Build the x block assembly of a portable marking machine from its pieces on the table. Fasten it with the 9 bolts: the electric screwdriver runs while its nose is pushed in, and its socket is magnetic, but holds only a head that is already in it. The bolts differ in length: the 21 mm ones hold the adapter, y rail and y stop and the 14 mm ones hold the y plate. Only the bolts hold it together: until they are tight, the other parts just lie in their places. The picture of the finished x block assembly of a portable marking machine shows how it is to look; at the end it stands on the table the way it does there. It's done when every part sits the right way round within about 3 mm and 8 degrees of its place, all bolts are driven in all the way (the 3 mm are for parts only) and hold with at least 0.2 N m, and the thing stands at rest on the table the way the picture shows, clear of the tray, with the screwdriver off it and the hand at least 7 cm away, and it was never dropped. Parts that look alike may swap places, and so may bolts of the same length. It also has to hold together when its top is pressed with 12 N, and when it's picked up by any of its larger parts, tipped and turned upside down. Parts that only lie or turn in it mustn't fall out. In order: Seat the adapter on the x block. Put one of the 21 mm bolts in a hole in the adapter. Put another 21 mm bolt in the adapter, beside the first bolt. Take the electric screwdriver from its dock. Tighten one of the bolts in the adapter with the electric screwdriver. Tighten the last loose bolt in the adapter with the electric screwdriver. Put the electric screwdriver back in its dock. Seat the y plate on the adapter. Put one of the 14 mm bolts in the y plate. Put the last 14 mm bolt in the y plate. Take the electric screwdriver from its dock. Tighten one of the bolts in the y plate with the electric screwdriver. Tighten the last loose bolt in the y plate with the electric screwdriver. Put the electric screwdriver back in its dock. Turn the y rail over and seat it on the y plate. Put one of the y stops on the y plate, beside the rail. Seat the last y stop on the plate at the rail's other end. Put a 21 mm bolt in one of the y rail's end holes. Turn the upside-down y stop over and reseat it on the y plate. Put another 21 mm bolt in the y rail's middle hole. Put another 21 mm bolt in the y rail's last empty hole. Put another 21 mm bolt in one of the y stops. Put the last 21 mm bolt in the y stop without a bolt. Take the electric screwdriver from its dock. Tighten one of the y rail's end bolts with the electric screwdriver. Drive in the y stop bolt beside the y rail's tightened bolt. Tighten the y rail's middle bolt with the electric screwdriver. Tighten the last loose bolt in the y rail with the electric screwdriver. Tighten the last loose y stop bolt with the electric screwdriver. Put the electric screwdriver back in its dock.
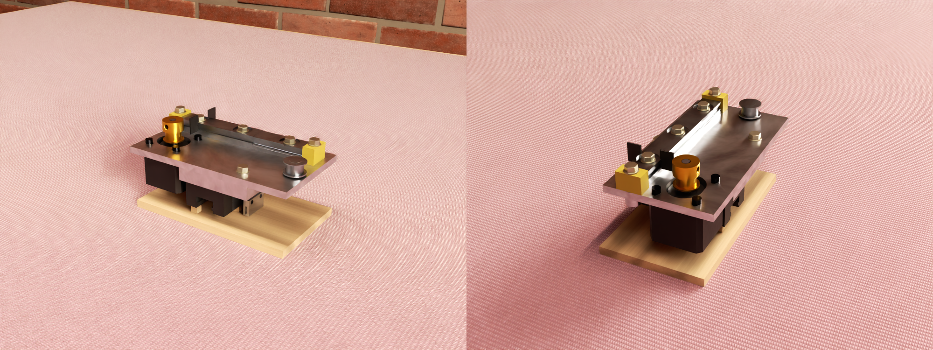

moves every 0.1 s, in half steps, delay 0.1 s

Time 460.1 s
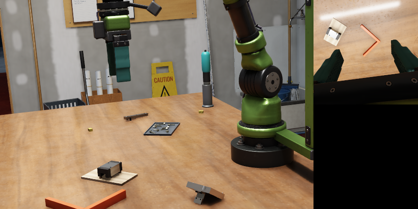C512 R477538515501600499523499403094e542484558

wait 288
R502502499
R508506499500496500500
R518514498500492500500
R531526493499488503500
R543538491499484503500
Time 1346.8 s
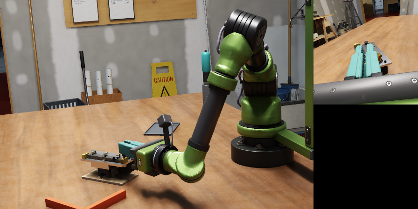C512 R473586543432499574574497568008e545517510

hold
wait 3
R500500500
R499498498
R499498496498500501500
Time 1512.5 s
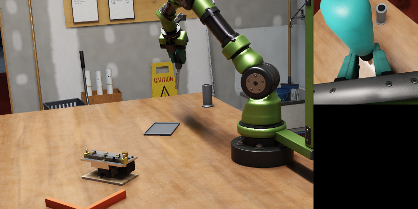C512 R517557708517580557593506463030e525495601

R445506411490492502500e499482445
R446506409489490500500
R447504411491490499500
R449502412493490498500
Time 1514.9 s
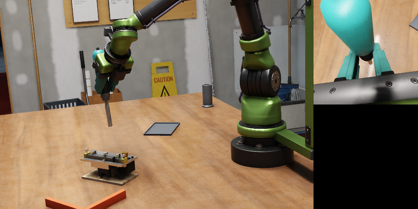C512 R458558590462572558583498556030e549481559

R478498397505468507500
R482500402505468507500
R486504414505472507500
R490510431502478506500
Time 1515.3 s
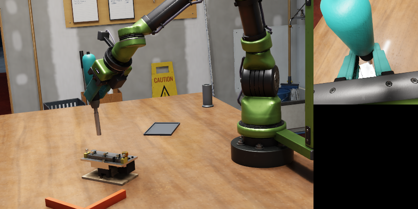C512 R453558569446568550567499574030e551482554

R495514451501484504500
R499516473501490502500
R500514487
R499508498
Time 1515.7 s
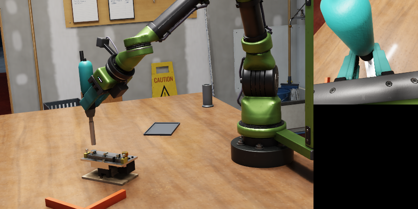C512 R452561558438565543557500582030e551483551

hold
hold
hold
hold
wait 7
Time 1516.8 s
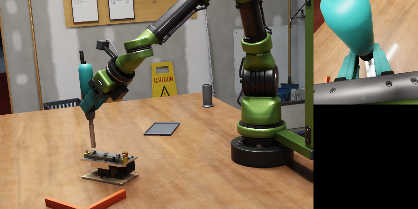C512 R452562557438565543557500582030e551483550

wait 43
R497504499
R494508500
R494508500
R497506499
R500506500
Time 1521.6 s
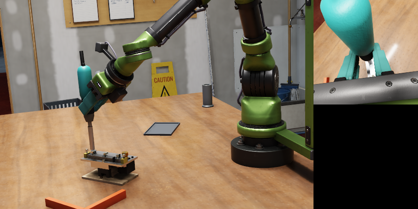C512 R451564557438565543557500582030e550484549

R502508499
R502506499
R502508499
R503508501
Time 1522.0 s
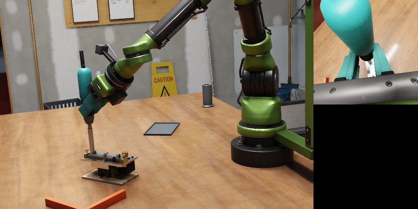C512 R451565557438565544557500582030e550484548

R503508501
hold
R504508499
R504510499
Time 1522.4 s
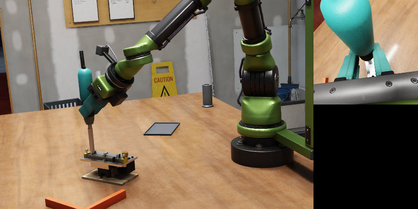C512 R451566557437565544557500582030e549484547

R502510499
R503512501
hold
R503510501
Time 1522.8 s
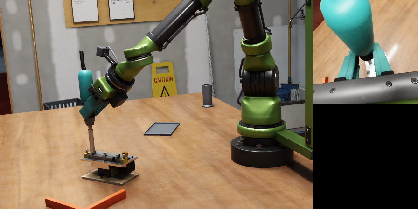C512 R451566557437565543557500582030e549485547

R502510499
R502510499
R502510499
R503512501
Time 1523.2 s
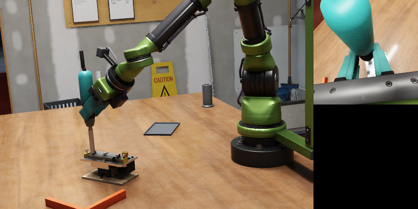C512 R451567557437565544557500582030e549485547

hold
hold
R501512502
hold
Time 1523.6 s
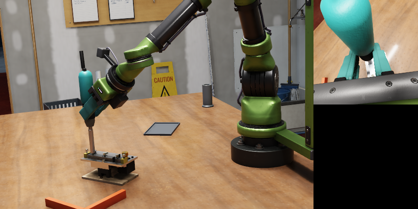C512 R451567557437564544557500582030e549485546

R503512501
hold
R502512499
hold
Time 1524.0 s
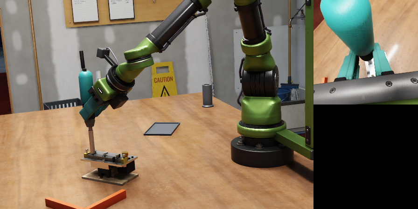C512 R451567557437564544557500582030e549485546

R501514502
hold
R503512501
hold
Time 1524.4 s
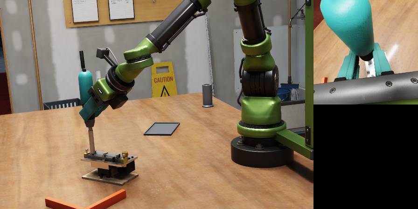C512 R451567557437565544557500582030e549485546

hold
hold
R501512502
R501514502
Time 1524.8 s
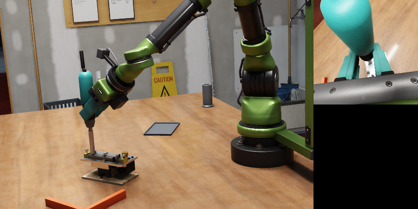C512 R451568557437564544557500582030e549485546

hold
R503512501
hold
hold
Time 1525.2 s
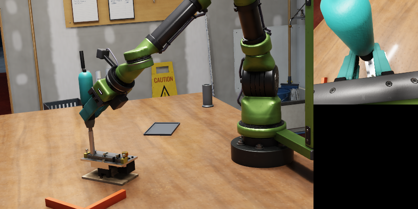C512 R451568557437565544557500582030e549485546

hold
R501512502
hold
R503512501
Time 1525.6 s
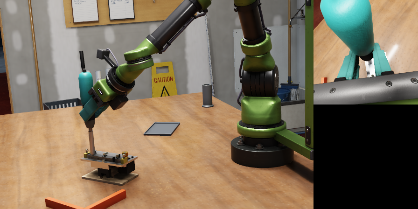C512 R451568557437565543557500582030e549485546

hold
hold
R501512502
hold
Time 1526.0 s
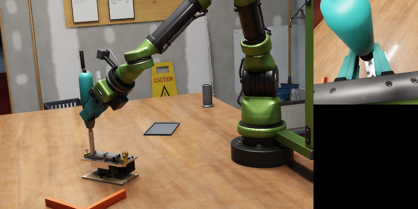C512 R451568557437564544557500582030e549485546

R503512501
hold
hold
R501512502
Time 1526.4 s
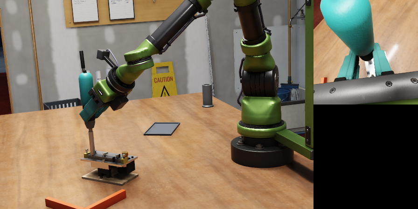C512 R451568557437564544557500582030e549485546

hold
hold
R503512501
hold
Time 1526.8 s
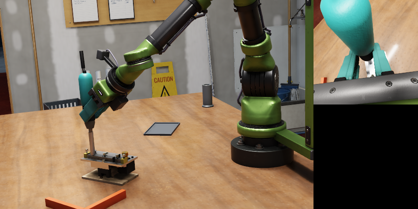C512 R451568557437565543557500582030e549485546

hold
Re462488567
hold
hold
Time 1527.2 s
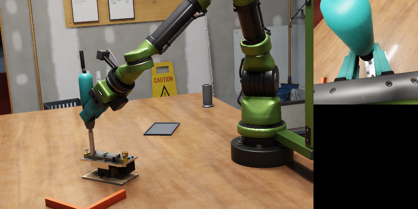C512 R451568557437564544557499582030e547485548

hold
hold
R503514501
hold
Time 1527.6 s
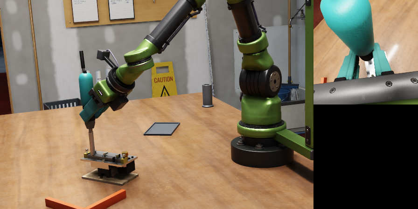C512 R451568557437564544557500582030e545483555

hold
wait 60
R498494501
R494472500
R490468502
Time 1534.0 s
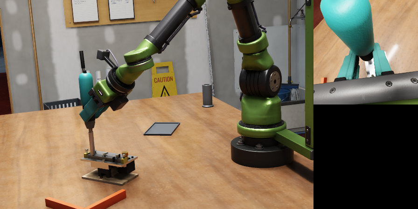C512 R451568557437565544557500582030e545483555

R491476503
R489490506
R486494509
R486496509
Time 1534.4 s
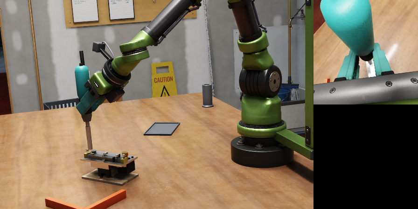C512 R449563558438565543557500582030e545483556

R490498508
R492498503
hold
hold
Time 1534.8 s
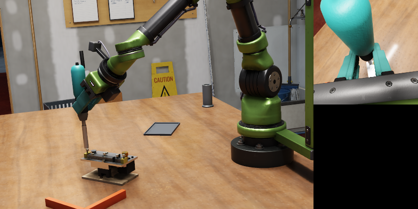C512 R447563559438565543557500582030e544483556

hold
hold
hold
hold
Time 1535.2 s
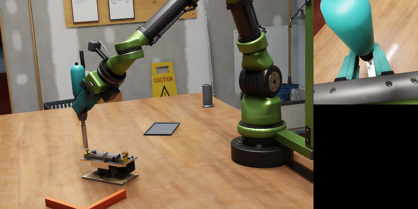C512 R447563559438565543557500582030e544483556

hold
hold
hold
hold
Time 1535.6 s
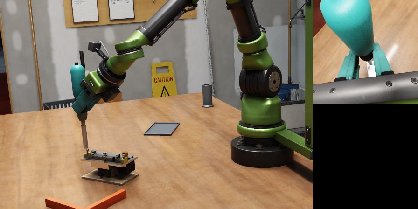C512 R447563559438565543557500582030e544483556

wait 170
R501500502
R501502504
R503502508
hold
R501502502
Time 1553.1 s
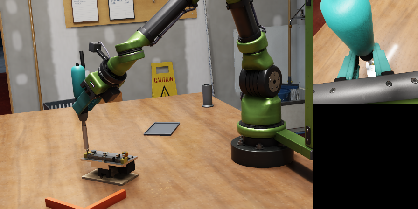C512 R447564560438565543557500582030e544483556

R500506500
R502508499
hold
R503508501
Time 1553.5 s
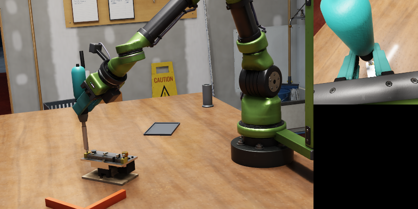C512 R447564560437565543557500582030e544483556

R503508501
R503508501
R503508501
R502508499
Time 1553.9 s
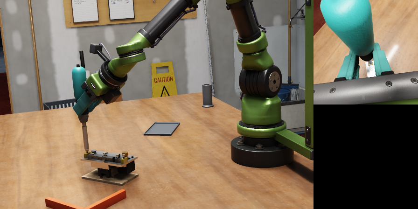C512 R447565560438565543557500582030e544483556

hold
hold
hold
R504510501
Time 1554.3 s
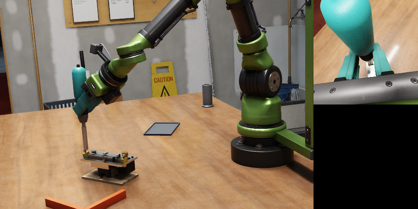C512 R447565560437564543557501582030e544483556

hold
hold
hold
hold
hold
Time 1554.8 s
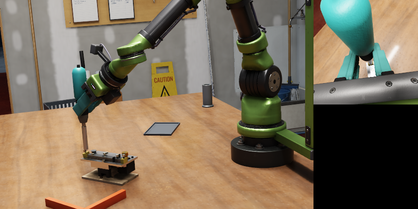C512 R447565560437564543557501582030e544483556

hold
Re490500514
hold
hold
hold
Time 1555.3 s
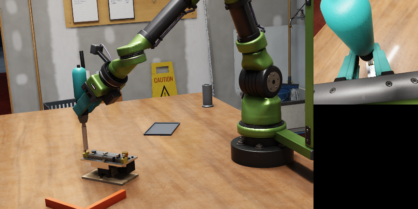C512 R447565560437564543557501582030e543483557

hold
R504506501
hold
R504504501
hold
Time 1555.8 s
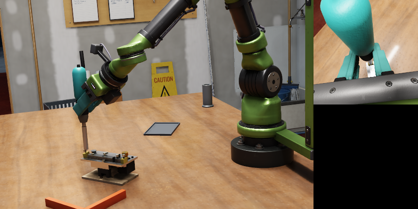C512 R447565560437564543557501582030e543483558

R504504501
hold
hold
R503504501
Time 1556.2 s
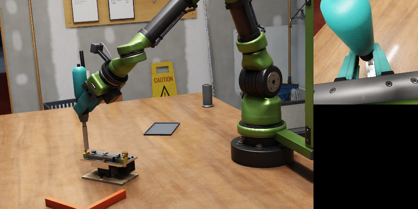C512 R447564560437565543557500582030e543483558

hold
hold
hold
hold
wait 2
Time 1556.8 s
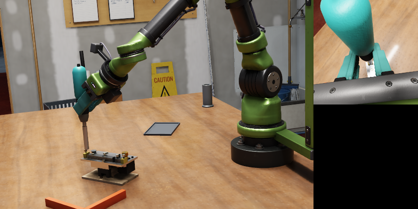C512 R447564560437565543557501582030e543483558

hold
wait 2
R503502501
R503500501
R501498502
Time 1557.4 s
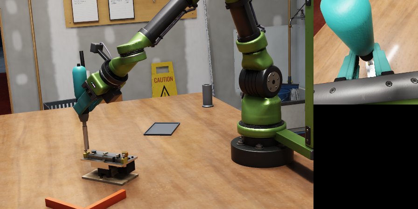C512 R447564560437565543557500582030e544483558

R498494501
R494490502
R491490503
R489494504
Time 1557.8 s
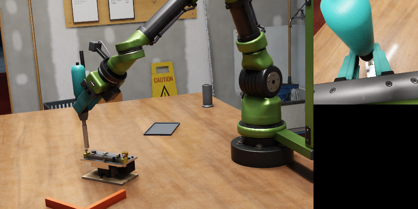C512 R447563560438566543557500582030e544483558

R491496503
R492496503
hold
R498498501
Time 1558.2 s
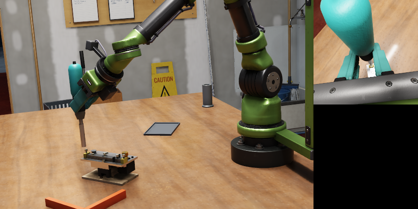C512 R445563561438565543557500582030e543483558

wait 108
R502500499
R503500497
R505500496
R505500496
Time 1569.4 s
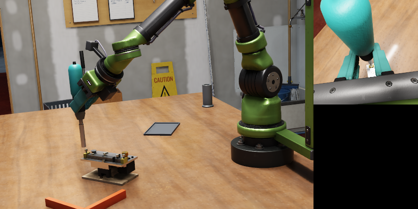C512 R445563561438565543557500582030e542483558

R505500496
R503500497
R502502499
hold
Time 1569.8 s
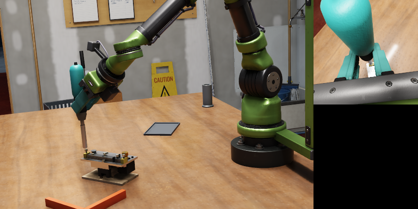C512 R446563560438565543557500582030e543483558

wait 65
R502498499
hold
hold
hold
R502500499
hold
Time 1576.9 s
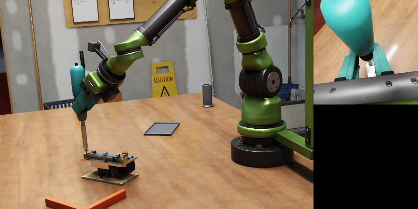C512 R446564560438565543557500582030e543483558

hold
R500500500
hold
R500500500
hold
R500500500
hold
R500500500
hold
